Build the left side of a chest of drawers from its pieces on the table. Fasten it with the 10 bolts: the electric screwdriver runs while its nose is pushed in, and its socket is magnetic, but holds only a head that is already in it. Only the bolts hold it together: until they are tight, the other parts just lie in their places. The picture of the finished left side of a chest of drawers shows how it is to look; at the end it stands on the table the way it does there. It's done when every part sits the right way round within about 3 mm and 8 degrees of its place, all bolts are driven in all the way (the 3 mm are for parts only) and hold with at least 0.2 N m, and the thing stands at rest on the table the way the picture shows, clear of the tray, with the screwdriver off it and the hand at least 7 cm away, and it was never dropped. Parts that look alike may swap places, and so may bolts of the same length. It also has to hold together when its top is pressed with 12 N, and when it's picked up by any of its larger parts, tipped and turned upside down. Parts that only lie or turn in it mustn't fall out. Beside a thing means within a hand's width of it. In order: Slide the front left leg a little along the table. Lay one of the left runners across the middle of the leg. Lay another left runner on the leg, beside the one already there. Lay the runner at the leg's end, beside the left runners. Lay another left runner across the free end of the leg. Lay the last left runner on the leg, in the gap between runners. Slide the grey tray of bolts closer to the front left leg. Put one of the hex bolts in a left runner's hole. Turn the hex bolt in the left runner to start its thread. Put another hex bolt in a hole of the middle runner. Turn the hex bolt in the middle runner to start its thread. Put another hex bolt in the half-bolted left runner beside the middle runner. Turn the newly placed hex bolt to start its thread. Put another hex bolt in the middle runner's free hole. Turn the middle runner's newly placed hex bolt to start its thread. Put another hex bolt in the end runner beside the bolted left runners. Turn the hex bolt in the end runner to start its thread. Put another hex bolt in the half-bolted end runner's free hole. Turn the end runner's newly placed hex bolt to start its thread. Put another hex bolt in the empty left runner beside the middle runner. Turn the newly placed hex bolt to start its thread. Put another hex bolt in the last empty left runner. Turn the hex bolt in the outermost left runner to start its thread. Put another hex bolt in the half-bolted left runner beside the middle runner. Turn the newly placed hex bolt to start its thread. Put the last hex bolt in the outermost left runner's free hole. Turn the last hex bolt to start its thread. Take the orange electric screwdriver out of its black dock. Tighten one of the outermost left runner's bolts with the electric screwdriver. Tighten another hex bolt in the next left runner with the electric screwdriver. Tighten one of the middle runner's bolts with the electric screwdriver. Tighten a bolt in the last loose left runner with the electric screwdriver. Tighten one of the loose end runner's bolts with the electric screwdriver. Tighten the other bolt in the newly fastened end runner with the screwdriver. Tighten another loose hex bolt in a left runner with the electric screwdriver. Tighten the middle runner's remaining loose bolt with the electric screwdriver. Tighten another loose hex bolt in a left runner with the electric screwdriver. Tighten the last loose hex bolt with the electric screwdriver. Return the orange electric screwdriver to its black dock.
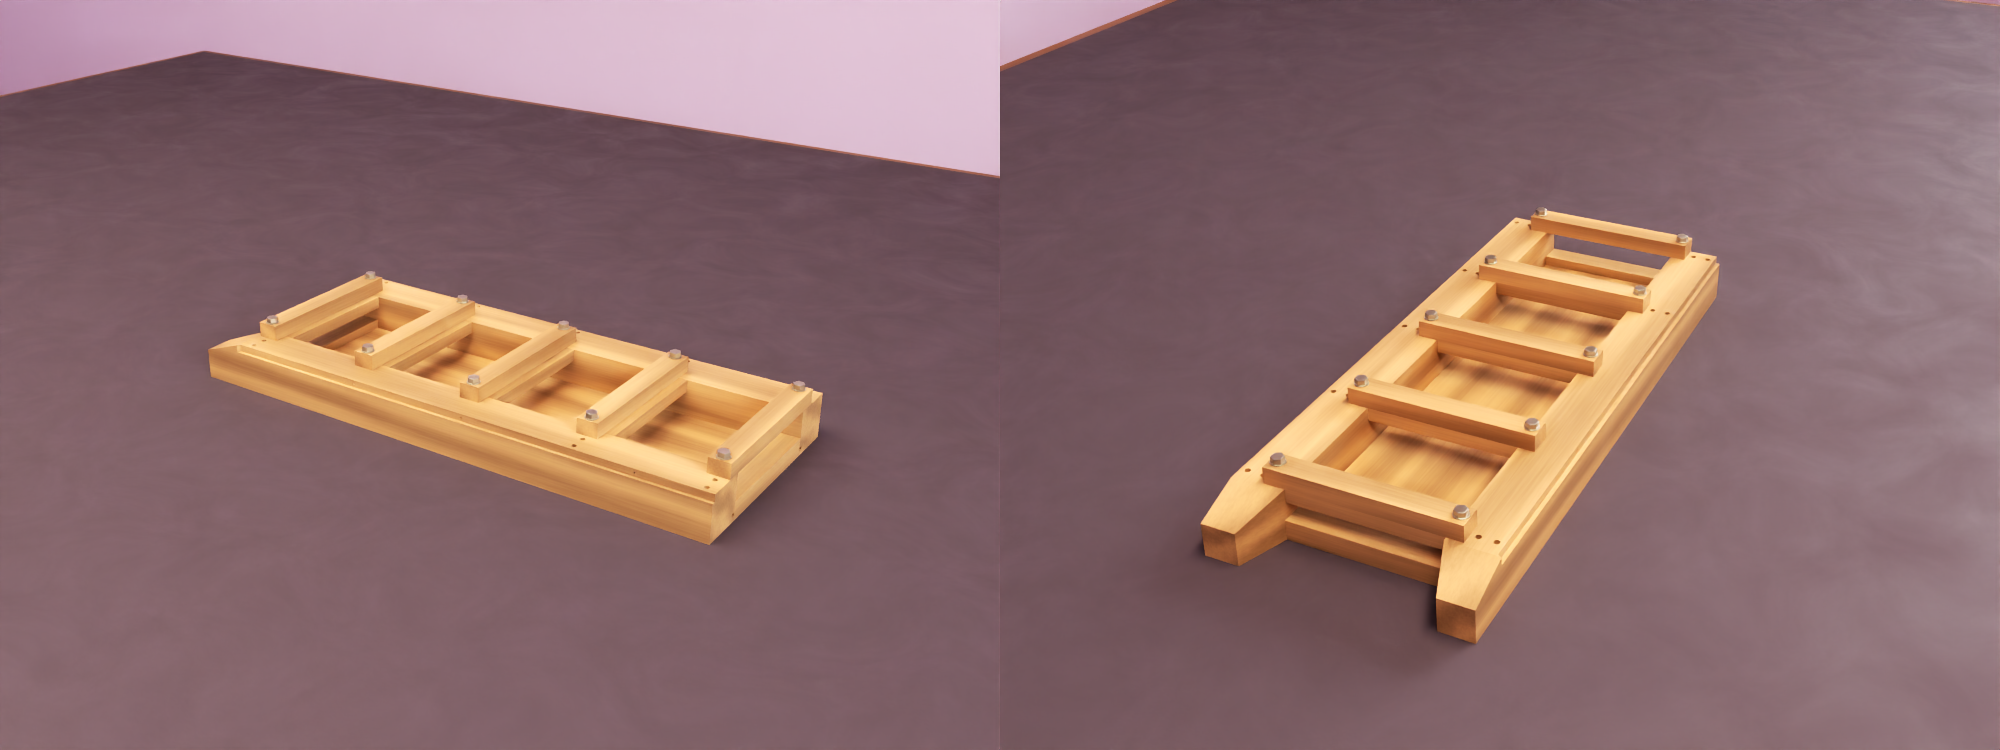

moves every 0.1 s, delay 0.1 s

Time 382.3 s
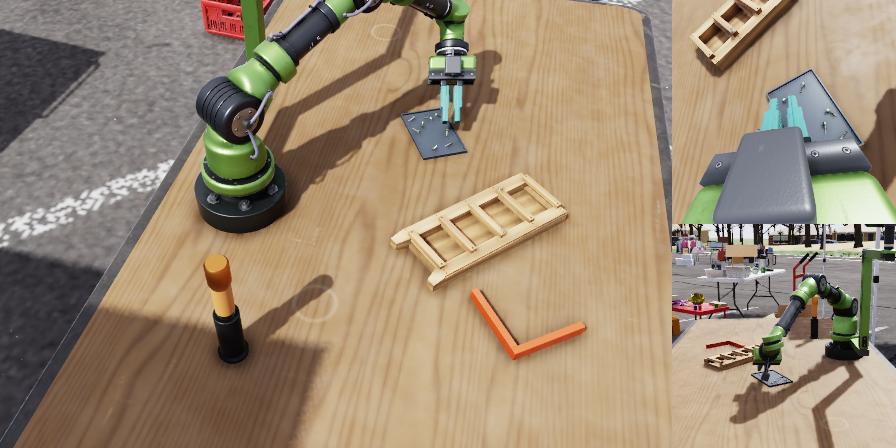C548 R565711516499561421400503504013e516638516

R500508504498497504500
R501505501
hold
hold
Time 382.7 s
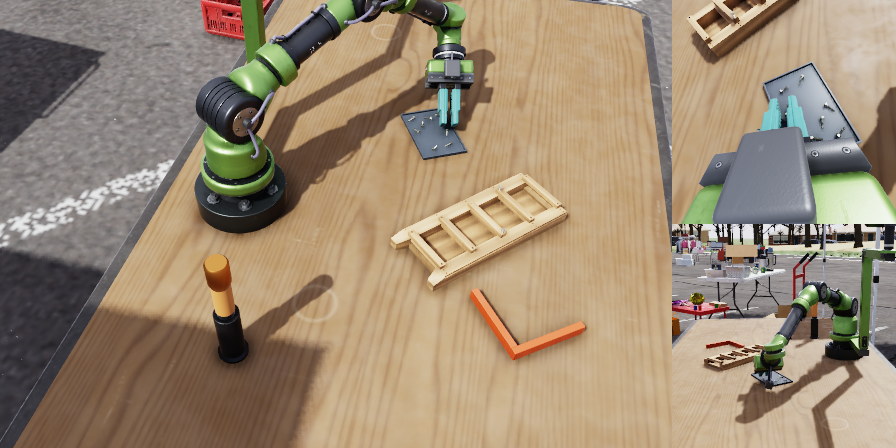C548 R565713517499559419400500502013e516642518

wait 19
R500501499
R500503499
R500504499
R499504499
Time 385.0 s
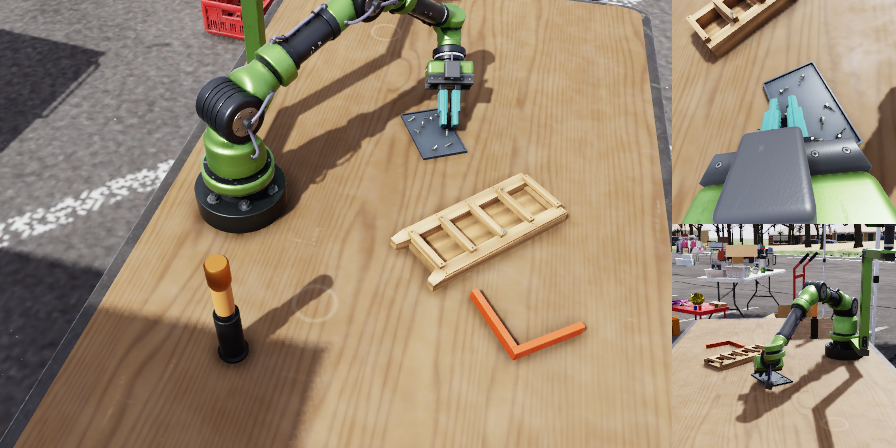C548 R565714517499559419400500502013e516642518

R498503500
R498502500
R498502500
R499502500
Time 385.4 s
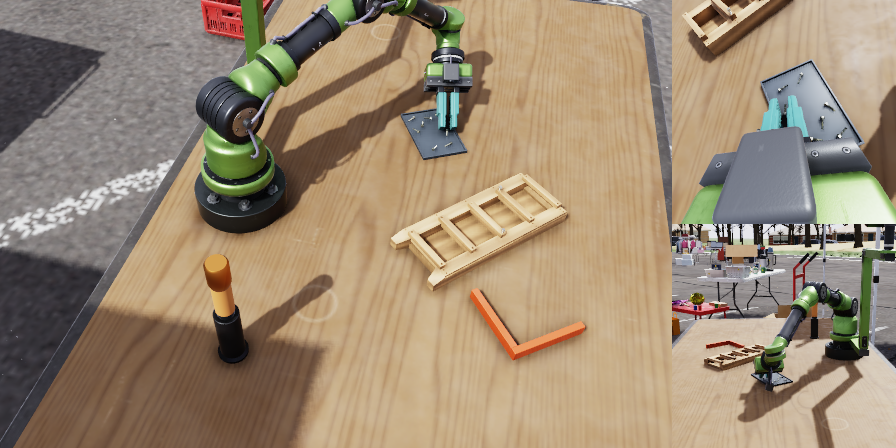C548 R565716517499559419400500502013e516642518

R499502500
R499502500
hold
R500500500500500500496
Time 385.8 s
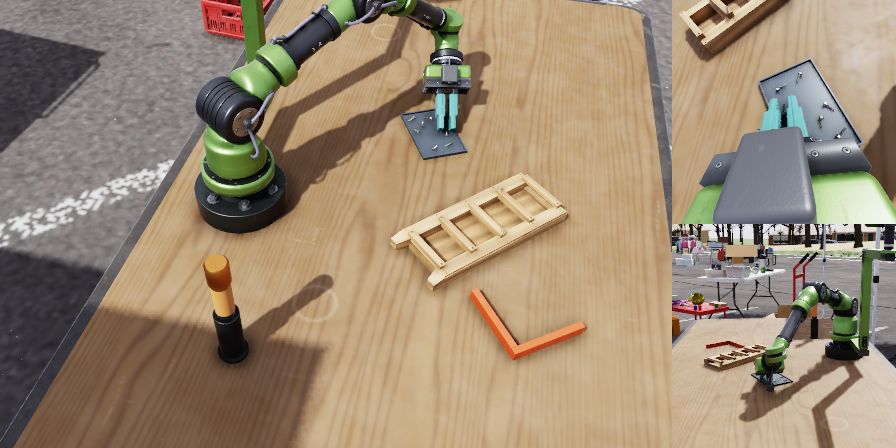C548 R564716517499559419400500502013e516642518

R500500500
R500500500500500500496
R500500500500500500504
hold
R500500500500500500497
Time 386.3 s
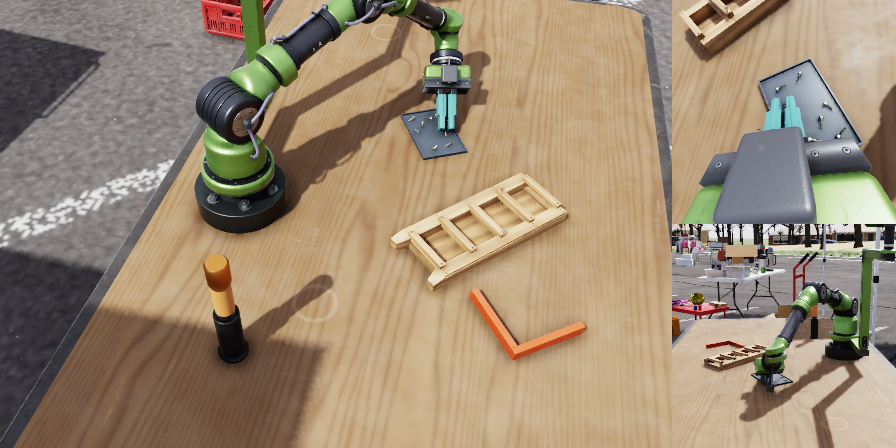C548 R564716517499559419400500502007e516642518

hold
hold
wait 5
Re483501517
hold
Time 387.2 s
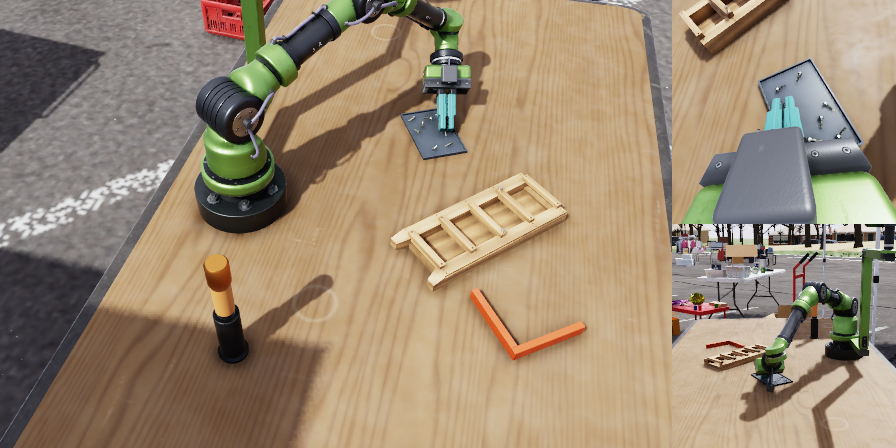C548 R564716516498559419400500502006e514642520

hold
hold
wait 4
R500499500
R500496500501500500500
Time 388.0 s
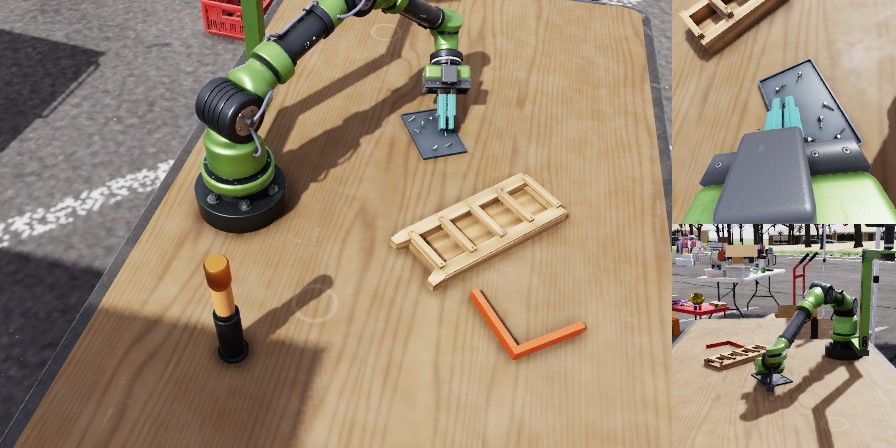C548 R564716517499559419400500502006e512642522

R501490497503500500500e504486489
R503484492507500501500
R507481485512500503500e508465469
R510480477517500504500
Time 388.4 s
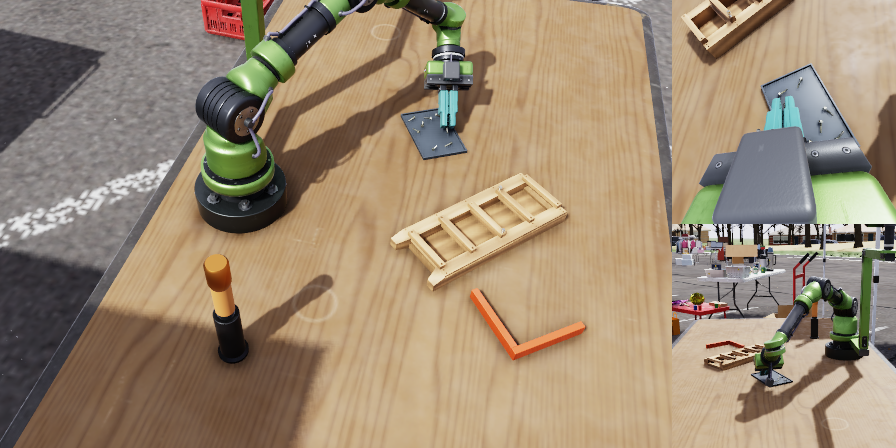C548 R565711514498565424400499501006e514632514

R514482468521499504500
R517487462524499504500
R519492458525499505500
R519496456525499504500
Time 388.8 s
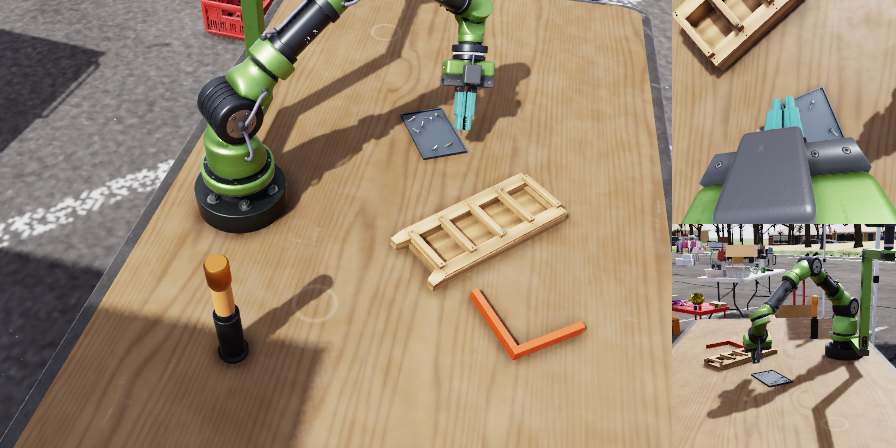C548 R571705499494586449400493499006e516616491

R520498456525499504504
R522499456525498503500
R523499455525498502500
R522499455525498502500
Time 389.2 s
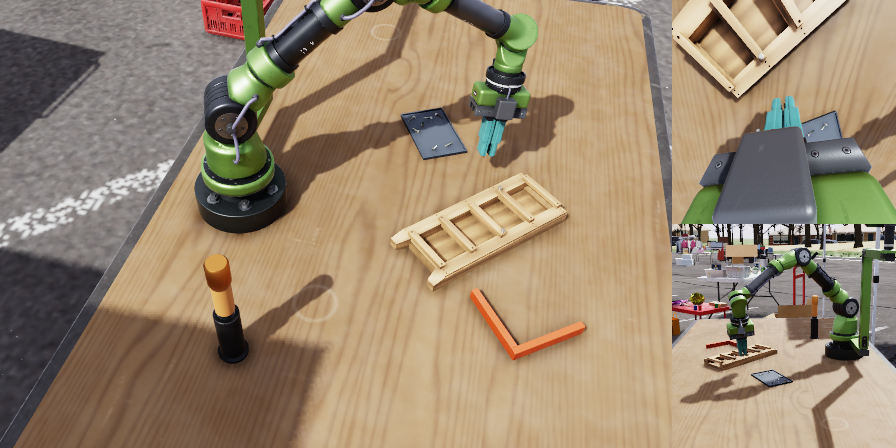C548 R580704480491598485401489493006e518613469

R521500455525498502500
R521501456525498502500
R520503459524498501500
R517506463522499501500
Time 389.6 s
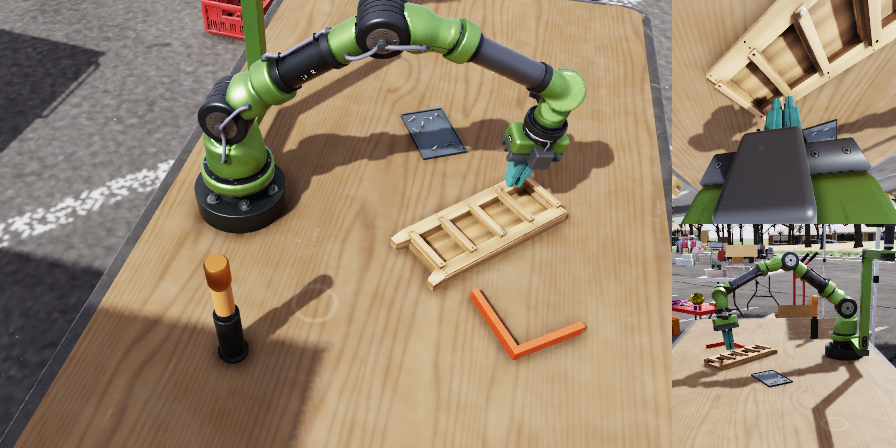C548 R589704460488597522401491487006e524624448

R514508470517499500500
R510508479512499500500
R506507487507499500500
R503506494503500500500
